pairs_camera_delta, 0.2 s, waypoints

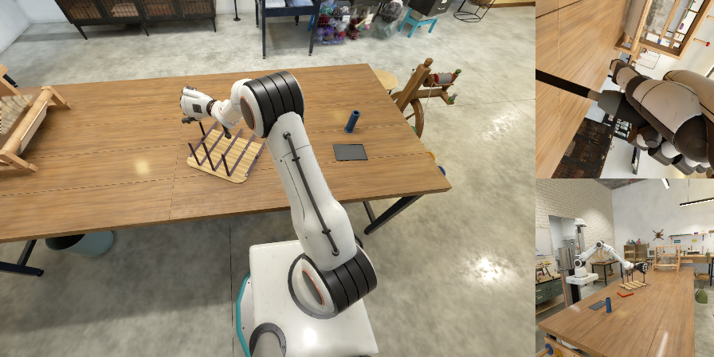R -320 -357 954, -19 -61 77, -98 12 -15, 0, tips 92 136 113, 31 50 90, 8 53 78, -17 56 71, -41 64 74. Base. Camera 789, 0 -53 -85

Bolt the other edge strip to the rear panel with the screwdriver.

position x=+0 y=+3 z=+4 rotation rx=-0.3 ry=+0.0 rz=+0.0 thumb thumb_x=+0 thumb_y=+1 thumb_z=+0 index index_x=+0 index_y=+0 index_z=-2 middle middle_x=+0 middle_y=+2 middle_z=+0 ring ring_x=+0 ring_y=+1 ring_z=-1 little little_x=+0 little_y=+0 little_z=+0 | base forward=+0 left=+0 turn_left=+0.0
